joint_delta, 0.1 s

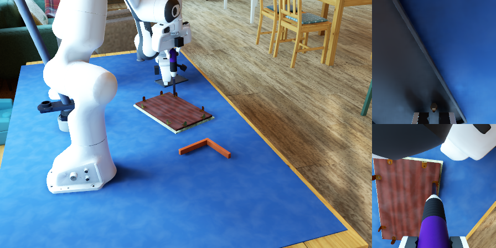R joints 37 19 12 112 -4 50 -66, 466 101 220, 0 1 -100, 89 45 0, 31. L joints 18 22 -5 150 12 8 -7, 471 285 19, 0 0 -100, -16 -99 0, 10. Camera 60 -1442 758, 25 84 -49, 96 -29 -2

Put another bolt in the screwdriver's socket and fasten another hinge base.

R500501500500500499500469 L498505503499501496499501
